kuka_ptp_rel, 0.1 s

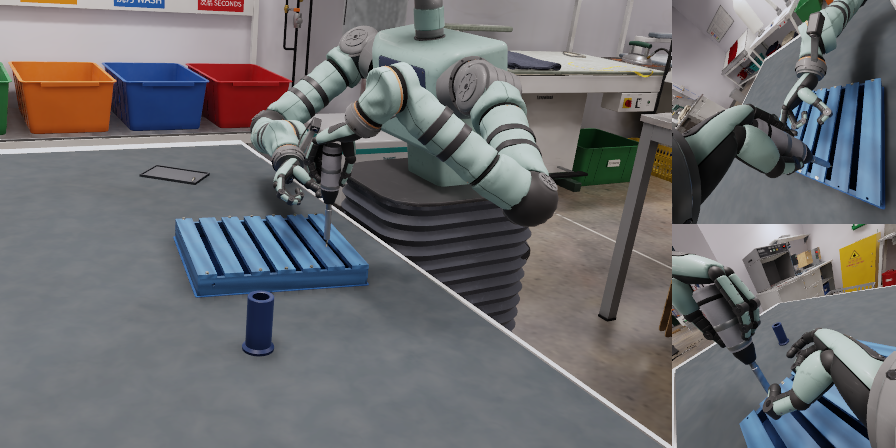R joints 62 13 -57 93 51 -40 97, 441 230 139, -34 84 -42, 93 36 -3, 28, tips 13 11 90, 13 67 91, 5 36 62. L joints 28 63 9 123 121 -104 28, 433 278 198, -4 -7 -100, -67 75 -3, 26, tips 13 -18 104, 20 -55 105, 6 -56 105. Torso joints 186. Base. Camera 1022 1360 567, -46 -82 -35, -88 46 9

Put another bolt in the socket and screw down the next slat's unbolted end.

R: PTP_REL {A1 1.29, A2 -0.95, A3 -0.44, A4 -1.72, A5 1.02, A6 1.30, A7 -1.24}
L: PTP_REL {A1 -1.62, A2 -1.09, A3 1.96, A4 0.54, A5 -0.32, A6 -0.92, A7 -1.30}
L: GRIP(11.1)
SET_torso({t1 -1.0})
